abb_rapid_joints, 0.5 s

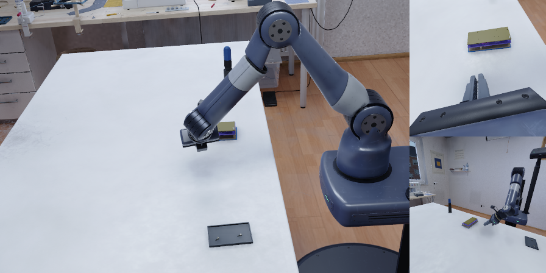R joints -1 47 89 -57 57 120, 534 -146 78, 7 -71 -71, -99 -15 5, 6. Torso joints 430. Base. Camera 447 1204 900, 4 -86 -51, -100 -1 -8
MoveAbsJ [-1.4,46.6,89.0,-57.1,57.2,119.8], vmax, fine, tool0;
g_MoveTo 6.2;
Set_torso [430.0];
Set_base [0.0,0.0,0.0];

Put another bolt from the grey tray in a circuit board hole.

MoveAbsJ [8.5,54.3,86.4,-85.0,57.6,136.3], vmax, fine, tool0;
g_MoveTo 0.2;
Set_base [0.0,0.1,0.0];
